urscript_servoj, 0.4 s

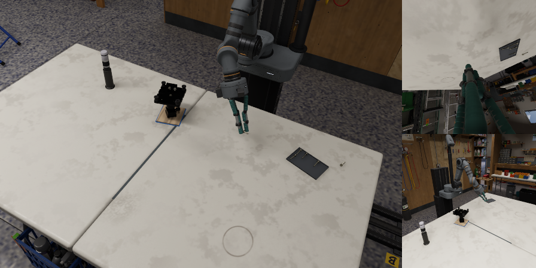R joints 2 -3 13 136 63 32 27, 561 129 140, 33 45 -83, -94 21 -26, 14. Torso joints 678. Base. Camera 1534 391 1098, -64 -29 -71, -45 89 4
servoj([0.0407, -0.0496, 0.2209, 2.3768, 1.1055, 0.5659, 0.4709])
rq_move(227)
set_torso([0.678])
set_base([0.000, 0.000, 0.0000])

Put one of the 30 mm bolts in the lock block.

servoj([0.1199, 0.0126, 0.1910, 2.4411, 1.2077, 0.6625, 0.4872])
rq_move(255)
